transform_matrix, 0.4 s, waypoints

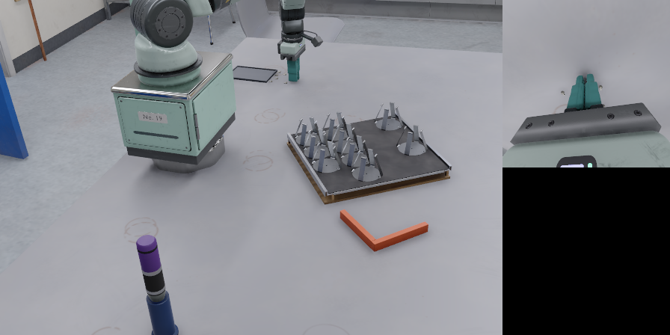R 135 502 16, -1 0 -100, -5 -100 0, 6. Camera 714 -1230 812, -34 78 -52, 93 36 -7
matrix: 0.998 -0.055 -0.006 0.135 -0.055 -0.999 0.003 0.502 -0.006 -0.003 -1.000 0.016; gripper: 0.006

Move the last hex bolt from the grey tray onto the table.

matrix: 0.998 -0.057 -0.005 0.135 -0.057 -0.998 0.003 0.502 -0.006 -0.003 -1.000 0.014; gripper: 0.000
